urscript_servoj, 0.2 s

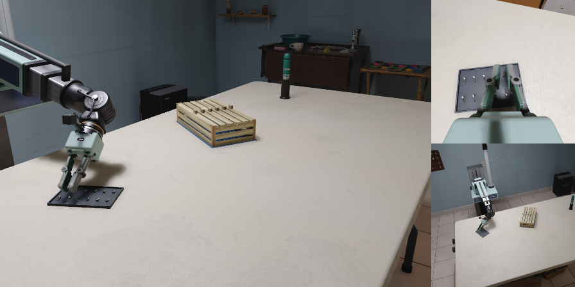R joints -4 75 42 42 -58 -67 -88, 648 -129 39, 32 -75 -57, -92 -39 0, 12. Torso joints 580. Base. Camera 1404 -630 449, -53 77 -35, 82 57 -1
servoj([-0.0764, 1.3122, 0.042, 0.042, -1.0093, -1.1631, -1.5366])
rq_move(223)
set_torso([0.580])
set_base([0.000, 0.000, 0.0000])

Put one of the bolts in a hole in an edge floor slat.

servoj([-0.0757, 1.2993, 0.043, 0.043, -1.0144, -1.1506, -1.5285])
